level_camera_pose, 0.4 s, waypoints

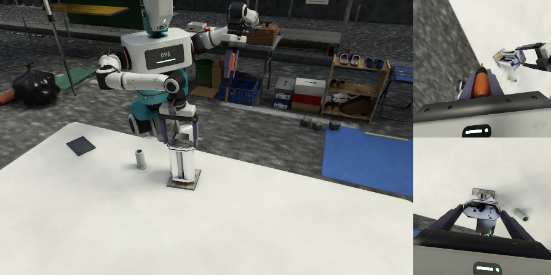R -119 671 919, 0 100 0, -97 0 22, 115. L 89 490 1164, -13 96 -27, -61 -29 -74, 29. Base. Camera 887, -1 58 82, 100 2 0
R470668480500600500403500522115 L522622541487596473439471426029 B500500500

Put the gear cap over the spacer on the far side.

R470668480500600500403500523105 L522622541487596474439471426019
